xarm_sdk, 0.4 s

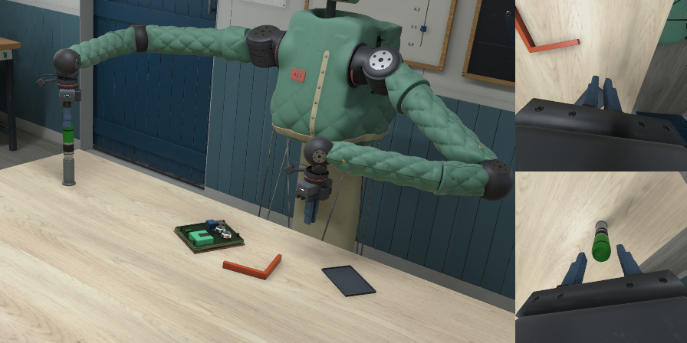R 685 -627 231, 0 0 -100, -65 -76 0, 55. L 562 285 132, 0 0 -100, -99 15 0, 11. Base. Camera 2083 1066 898, -79 -51 -35, -57 82 9
right.set_servo_cartesian([685.3, -627.2, 231.0, 180.0, -0.1, -40.5])
right.set_gripper_position(426)
left.set_servo_cartesian([561.6, 284.8, 132.5, -179.9, -0.2, -98.7])
left.set_gripper_position(81)
base.move(0.0, 0.0, 0.0)

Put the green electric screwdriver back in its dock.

right.set_servo_cartesian([687.9, -627.4, 263.8, 179.9, 0.1, -40.4])
left.set_servo_cartesian([561.8, 284.8, 132.4, -179.9, -0.3, -98.7])
